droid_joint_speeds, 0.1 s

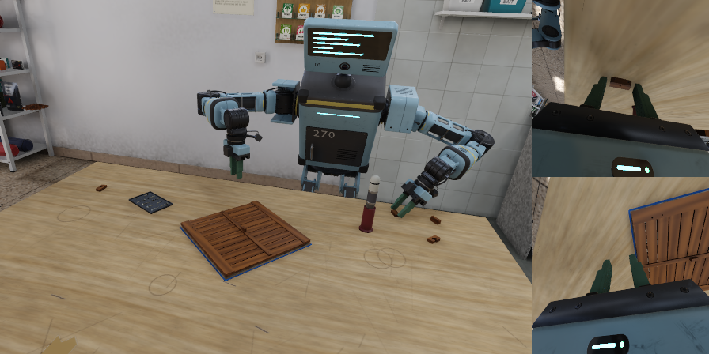R joints 120 64 -87 110 -89 92 -93, 480 -338 132, -1 1 -100, 66 75 0, 32. L joints 20 74 -11 132 83 -54 -34, 367 270 18, 20 -54 -82, 94 34 0, 47. Torso joints 356. Base. Camera 1593 17 646, -89 -19 -41, -23 97 4

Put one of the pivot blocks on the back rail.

[0.00, 0.00, 0.00, 0.00, 0.00, 0.00, 0.00, 0.71, -0.04, 0.01, 0.01, 0.00, -0.01, 0.03, -0.01, 0.58, 0.000, 0.000, 0.000, 0.00]
